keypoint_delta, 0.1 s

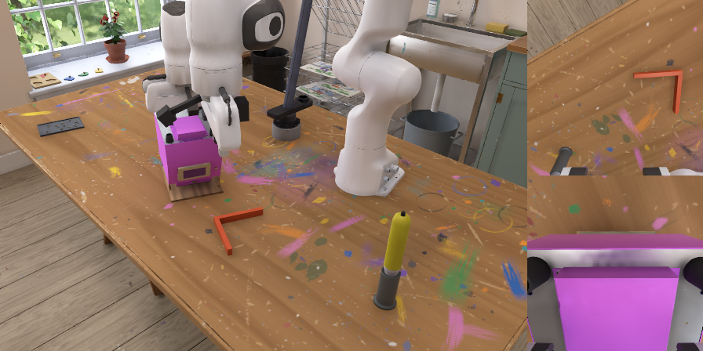R -198 513 1084, 0 100 0, -95 0 -32, 80. L -80 402 744, 0 100 0, -27 0 96, 36. Camera 735, 0 54 84, 100 0 0

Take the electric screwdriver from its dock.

R495472503465501488535501515 L500500500
